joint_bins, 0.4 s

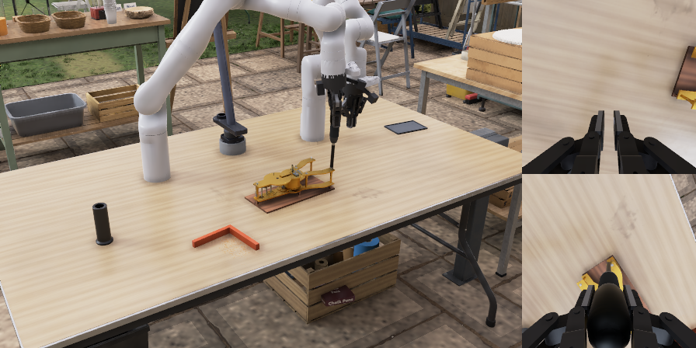R joints 59 39 22 63 -17 76 -159, 448 124 248, 3 8 -100, 87 -50 -2, 34. L joints 10 8 2 127 0 44 -19, 338 286 171, 0 0 -100, 20 -98 0, 11. Camera 1775 -953 876, -77 47 -44, 52 85 -1

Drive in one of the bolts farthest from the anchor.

128 128 128 128 128 128 128 73 128 128 128 128 128 128 128 33
